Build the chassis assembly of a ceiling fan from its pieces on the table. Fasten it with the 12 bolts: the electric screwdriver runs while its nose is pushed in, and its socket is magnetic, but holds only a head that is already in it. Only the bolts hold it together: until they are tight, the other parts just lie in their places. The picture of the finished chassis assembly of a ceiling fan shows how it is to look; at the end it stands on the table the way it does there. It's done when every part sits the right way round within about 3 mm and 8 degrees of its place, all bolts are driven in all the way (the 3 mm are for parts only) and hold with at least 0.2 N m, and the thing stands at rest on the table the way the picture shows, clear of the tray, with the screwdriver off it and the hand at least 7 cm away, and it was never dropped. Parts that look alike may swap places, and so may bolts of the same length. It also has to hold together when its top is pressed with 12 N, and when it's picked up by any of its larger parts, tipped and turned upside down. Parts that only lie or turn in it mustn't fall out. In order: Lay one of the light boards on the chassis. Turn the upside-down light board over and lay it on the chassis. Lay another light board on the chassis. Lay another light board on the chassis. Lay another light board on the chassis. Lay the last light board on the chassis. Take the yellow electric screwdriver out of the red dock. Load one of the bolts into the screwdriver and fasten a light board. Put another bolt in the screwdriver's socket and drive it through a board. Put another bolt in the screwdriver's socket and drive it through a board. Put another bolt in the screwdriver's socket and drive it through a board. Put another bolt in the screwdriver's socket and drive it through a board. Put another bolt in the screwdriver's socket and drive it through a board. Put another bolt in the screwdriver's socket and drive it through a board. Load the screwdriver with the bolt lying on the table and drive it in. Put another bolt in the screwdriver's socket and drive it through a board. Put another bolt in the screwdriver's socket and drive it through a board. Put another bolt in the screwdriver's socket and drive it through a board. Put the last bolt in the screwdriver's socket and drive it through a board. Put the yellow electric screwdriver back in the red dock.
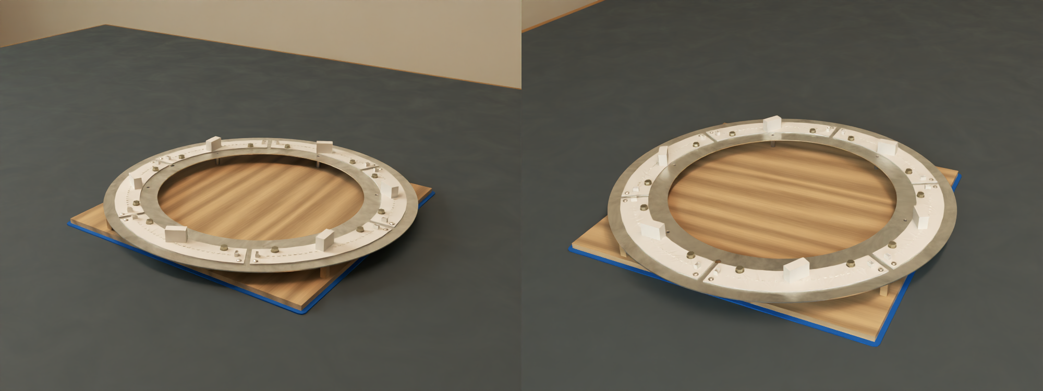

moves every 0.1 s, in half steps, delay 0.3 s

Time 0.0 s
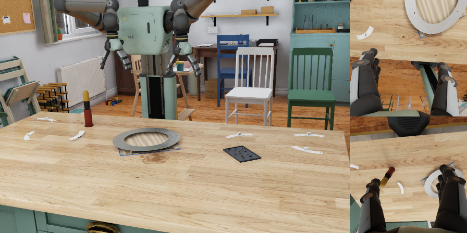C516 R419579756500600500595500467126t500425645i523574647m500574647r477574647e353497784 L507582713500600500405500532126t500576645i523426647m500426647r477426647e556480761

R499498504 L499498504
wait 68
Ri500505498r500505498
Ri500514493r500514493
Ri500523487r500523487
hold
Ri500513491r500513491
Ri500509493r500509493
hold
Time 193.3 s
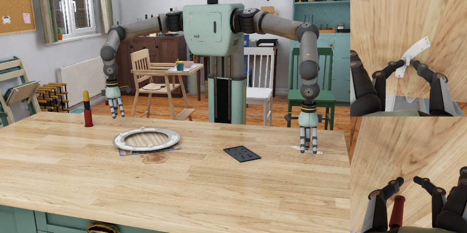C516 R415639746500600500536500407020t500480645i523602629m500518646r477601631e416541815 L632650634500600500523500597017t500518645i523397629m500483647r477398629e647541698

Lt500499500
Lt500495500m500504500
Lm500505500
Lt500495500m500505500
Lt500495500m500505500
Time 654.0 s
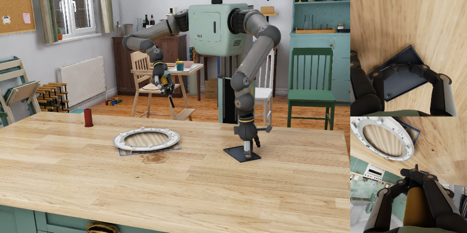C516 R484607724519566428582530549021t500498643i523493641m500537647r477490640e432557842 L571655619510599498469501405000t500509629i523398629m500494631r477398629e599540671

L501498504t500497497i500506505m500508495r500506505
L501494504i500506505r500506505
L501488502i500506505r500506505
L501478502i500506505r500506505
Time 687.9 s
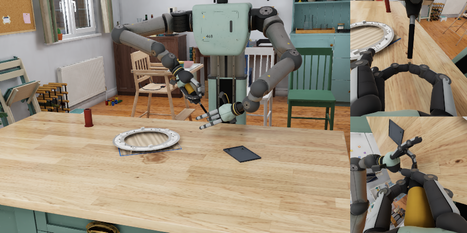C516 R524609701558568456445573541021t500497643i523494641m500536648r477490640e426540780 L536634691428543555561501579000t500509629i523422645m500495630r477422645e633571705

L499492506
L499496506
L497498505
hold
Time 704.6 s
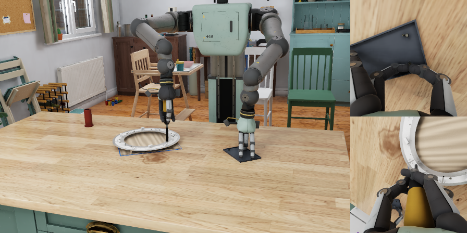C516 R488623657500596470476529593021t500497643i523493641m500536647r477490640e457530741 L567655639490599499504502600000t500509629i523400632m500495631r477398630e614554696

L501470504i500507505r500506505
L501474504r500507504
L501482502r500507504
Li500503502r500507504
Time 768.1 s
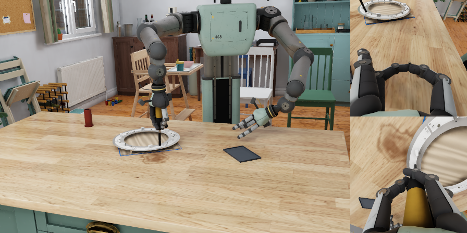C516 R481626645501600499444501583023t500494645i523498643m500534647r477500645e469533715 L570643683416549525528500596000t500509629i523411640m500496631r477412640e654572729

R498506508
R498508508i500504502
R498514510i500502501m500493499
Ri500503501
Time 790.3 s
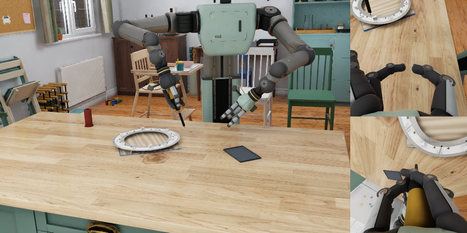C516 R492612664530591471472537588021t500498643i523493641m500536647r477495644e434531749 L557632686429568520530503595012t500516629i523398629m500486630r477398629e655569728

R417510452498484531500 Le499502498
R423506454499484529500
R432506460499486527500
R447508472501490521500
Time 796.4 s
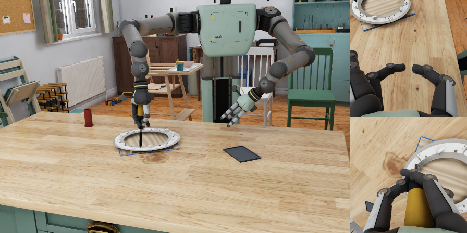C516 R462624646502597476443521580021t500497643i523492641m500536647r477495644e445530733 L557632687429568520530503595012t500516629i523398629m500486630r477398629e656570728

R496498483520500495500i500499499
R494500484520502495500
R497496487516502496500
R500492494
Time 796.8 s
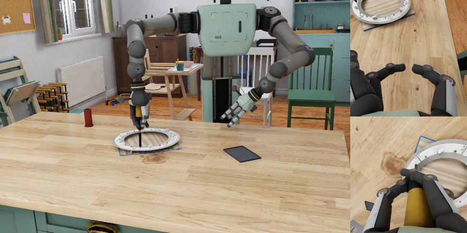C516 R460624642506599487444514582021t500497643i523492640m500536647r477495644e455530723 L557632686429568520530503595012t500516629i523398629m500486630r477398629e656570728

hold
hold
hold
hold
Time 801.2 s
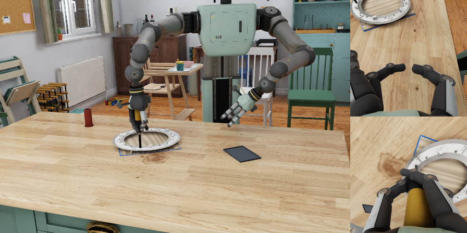C516 R460627640506600495444507583021t500498643i523492640m500536647r477494643e471534714 L558632687429568520530503595012t500516629i523398629m500486630r477398629e655570728

hold
hold
hold
hold
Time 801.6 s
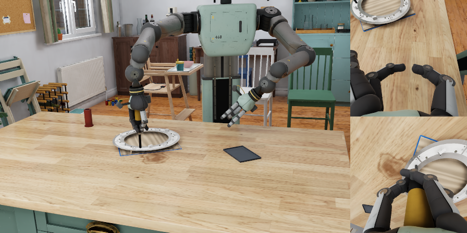C516 R460627640506600496444507583021t500498643i523492640m500536647r477494643e471534713 L558632687429568520530503595012t500516629i523398629m500486630r477398629e655570728

Ri500501501
hold
hold
hold
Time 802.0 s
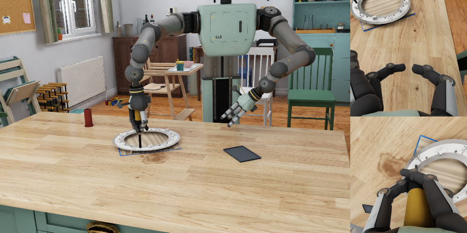C516 R460627640506600496444507583021t500498643i523492640m500536647r477494643e471534713 L557632687429568520530503595012t500516629i523398629m500486630r477398629e655570728

hold
hold
hold
hold
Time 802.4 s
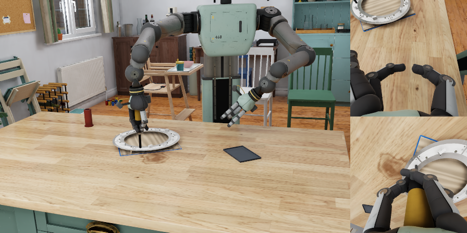C516 R460627640506600496444507583021t500498643i523493641m500536647r477494643e471534713 L557632687429568520530503595012t500516629i523398629m500486630r477398629e655570728

hold
hold
hold
hold
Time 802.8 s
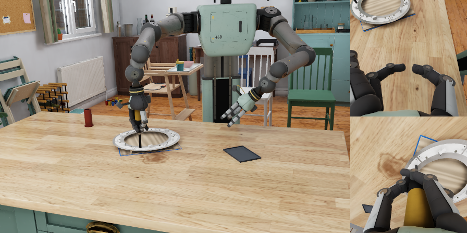C516 R460627640506600496444507583021t500498643i523493641m500536647r477494643e471534713 L557632687429568520530503595012t500516629i523398629m500486630r477398629e655570728

hold
hold
hold
hold
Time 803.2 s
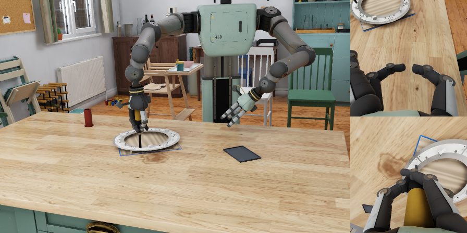C516 R460627640506600496444507583021t500498643i523493641m500536647r477494643e471534713 L557632687429568520530503595012t500516629i523398629m500486630r477398629e655570728

Rr500502501
hold
hold
Rr500501501
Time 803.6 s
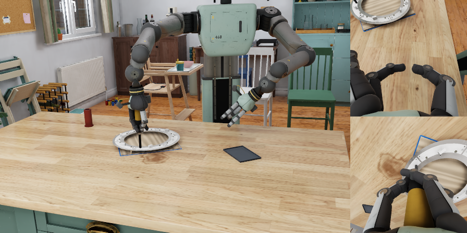C516 R460627640506600496444507583021t500498643i523493641m500536647r477495644e471534713 L557632687429568520530503595012t500516629i523398629m500486630r477398629e655570728

hold
hold
Rr500500499
Rr500499499
hold
Rr500501501
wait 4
R498510508
R498504510 L509498504496502499500
R498496510 L521496505490508498500
R499480510 L541494510483516496500
R501464511501502502500 L560492515475524494500
R513446514501512502500r500499500 L582490519467532492500
R532438519500522502500e476460514 L594488522464536489500
R554440524500536502500r500499499e470454519 L599486523462540488500e560456515
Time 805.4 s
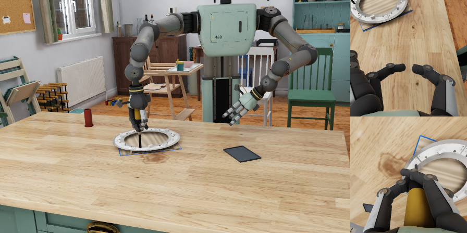C516 R460623640506600496445507583021t500497643i523493641m500536647r477495644e468531715 L566631688434572519541514590012t500516629i523398629m500486630r477398629e662567730

R567448529500546500500e477456517 L597490524464544489500
R578456534502556500500e486464513 L599492523466546487500
R587454530500562500500e498458508 L599486517469546486500
R588462535500564500500i500499500r500501501e506464501 L598494521471546484500e545448518
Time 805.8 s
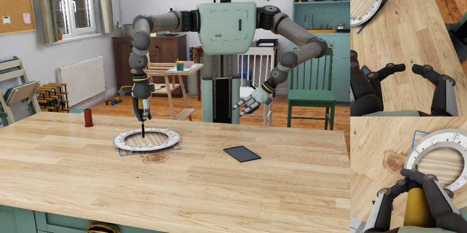C516 R469612645503600495467506594021t500497643i523493641m500536647r477495644e460522720 L586630693445582515567532568012t500516629i523398629m500486630r477398629e676559734

R589456533498564500500e513460497 L596488520471546484500
R588458535498564500500e520460493 L594488522473548485500e540446522
R586462536498564500500r500499500e527464492 L596490522475550483500e535448523
R579464532498558500500r500499499e531462491 L596488520478550482500
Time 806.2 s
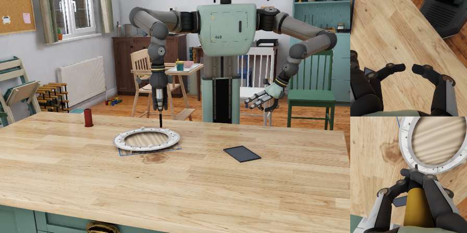C516 R486604650501600493507507599021t500497643i523493641m500536647r477495644e459513722 L605628695457590512586536537012t500516629i523398629m500486630r477398629e687548740

R565468527498548500500e531468491 L598488521480550482500e530450526
R547476520498534500500 L596490520482550483500
R528484513499522498500e516484494 L594488520484552482500e525458531
R513490507500512498500 L594490522486552480500e521458530
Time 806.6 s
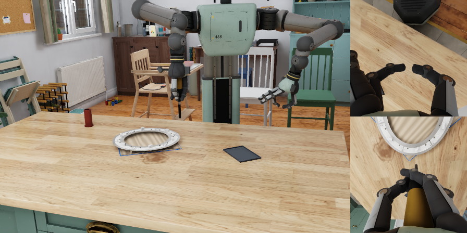C516 R505596657496599490552510585021t500497643i523492641m500536647r477495644e464505721 L629625700474596508596526491012t500516629i523398629m500486630r477398629e696537747

R501494504r500501500 L592490521488550481500
L584492519490546481500
L570490516492540483500e516484527
L550492513495530488500
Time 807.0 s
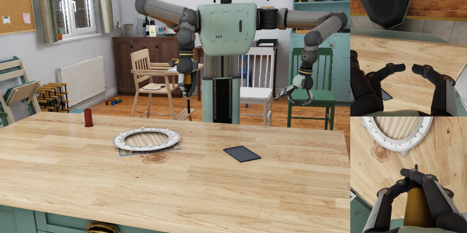C516 R509594659496599490561510578021t500497643i523492641m500536647r477495643e466502720 L647624704488599504590513457012t500516629i523398629m500486630r477398629e702529755

L531494510498518493500e502484507
Ri500499499e502506500 L515496506499508496500
Le496494493
Re503512503 L499500504500500498500
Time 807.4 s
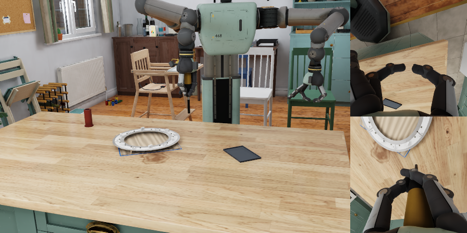C516 R509594659496599491561510579021t500497643i523492641m500536647r477495643e466501720 L661622707498600501576502435012t500516629i523398629m500486630r477398629e705526760

Le496492493
L499502504
hold
hold
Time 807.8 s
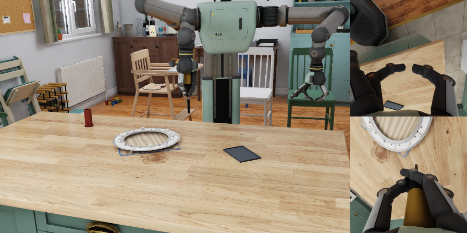C516 R508594659496599490561510579021t500497643i523492641m500536647r477495643e466503720 L663622707500600501574501433012t500516629i523398629m500486630r477398629e705526760

hold
B499497495
B497489481
B495479464
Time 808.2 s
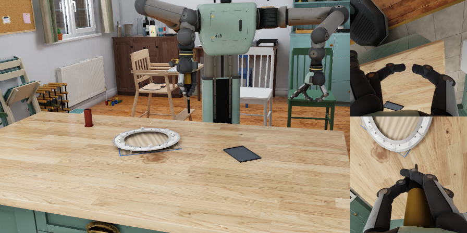C516 R509594659496599491561510579021t500497643i523492641m500536647r477495643e466503720 L663622707500600501575500433012t500516629i523398629m500486630r477398629e705525760

R487500503499500498500 B492469450
Rm500471491r500501501 L487492503 B490463440
B489461435
B489464438
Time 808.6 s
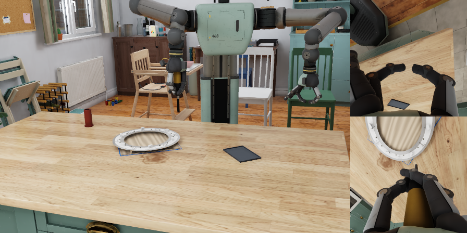C516 R480594669494599491570510571021t500497643i523492641m500536647r477495643e448503732 L639623698500600501566501425012t500516629i523398629m500486630r477398629e691525749

R512492503r500499500 B490468445
B493475458
B496485474
B499493487
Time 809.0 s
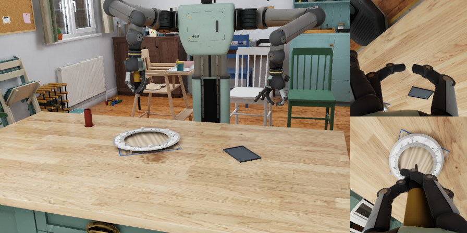C516 R443595689494599491580510559021t500497643i523492641m500536647r477496644e420503760 L605622692501600501553500415012t500516629i523398629m500486630r477398629e661525731

B501492485
B502482471
B502471454
B502463441
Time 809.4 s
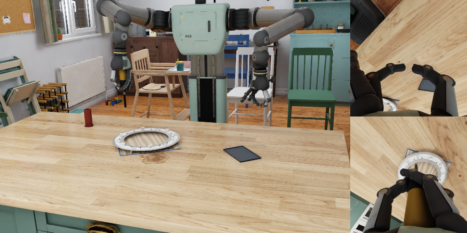C516 R432594697493599492584510553021t500497643i523492641m500536647r477495644e412503769 L593622690500600501548501412012t500516629i523398629m500486630r477398629e650525726

Ri500501500 B502460435
B501460437
B501464443
B501473455
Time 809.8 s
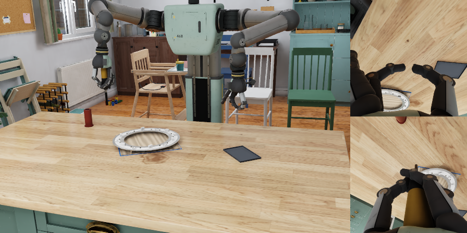C516 R392595724492599493593510536021t500497643i523492641m500536647r477495644e390503795 L549622687501600501530500405012t500516629i523398629m500486630r477398629e619525712

B501483470
hold
hold
hold
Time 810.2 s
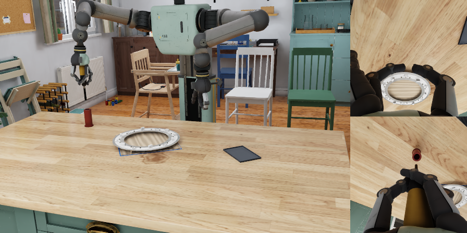C516 R373594744491599494596510526021t500497643i523493641m500536647r477495644e376503818 L525622689501600500519500402012t500516629i523398629m500486630r477398629e592525706

hold
hold
hold
hold
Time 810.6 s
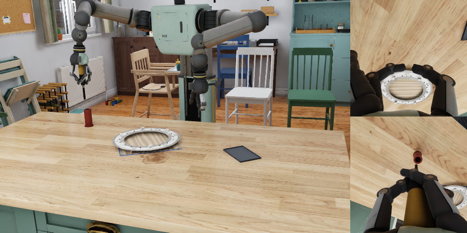C516 R374594743491599495596510526021t500497643i523493641m500536647r477495644e376503818 L526622688500600501519501402012t500516629i523398629m500486630r477398629e591525705

hold
hold
hold
hold
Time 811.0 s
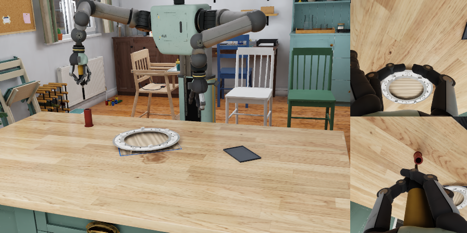C516 R373594744491599494596510526021t500497643i523493641m500536647r477495644e376503819 L525622689501600501519500402012t500516629i523398629m500486630r477398629e591525705

hold
hold
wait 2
Rr500499499
hold
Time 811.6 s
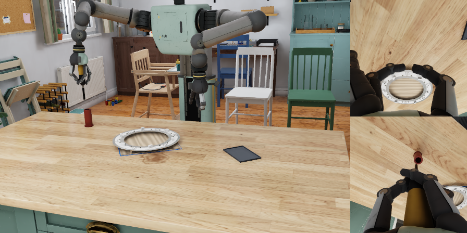C516 R373594743491599494596510526021t500498643i523493641m500536647r477495643e376503818 L525622689501600501519500402012t500516629i523398629m500486630r477398629e591525705

hold
hold
Rr500501500
hold
Ri500501501
hold
hold
hold
Ri500499500
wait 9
Ri500499499r500500501
hold
hold
hold
Rr500499499
hold
hold
hold
Rr500501500
hold
hold
hold
hold
R501500502
R503506503
R505516505
R507528506500498500500
R507540506
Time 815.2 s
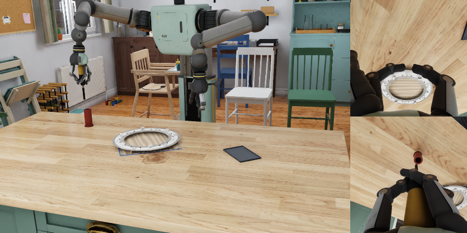C516 R373595743491599494596510526021t500498643i523492641m500536647r477495643e376503818 L525622689501600501519500402012t500516629i523398629m500486630r477398629e591525705

R508548508
R508556508500498500500
R505560505
R503562503
